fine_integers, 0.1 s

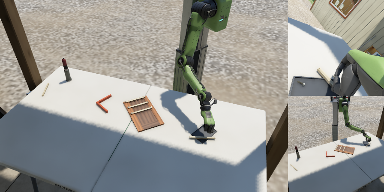R 524 -467 49, 13 -19 -97, 89 -41 20, 0, tips 17 39 106, 19 52 108, 6 44 68, -10 41 61. Base. Camera 1108 -1361 1197, -62 44 -65, 58 81 -1
52359,-46728,4881,24633,15500,74,0,1662,3902,10567,1916,5204,10771,623,4403,6844,-1006,4129,6080,0,0,0

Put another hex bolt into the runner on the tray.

53342,-46559,5593,23088,16553,-542,0,1762,4102,10567,1948,5021,10657,614,4395,6879,-1005,4131,6136,-14,0,2
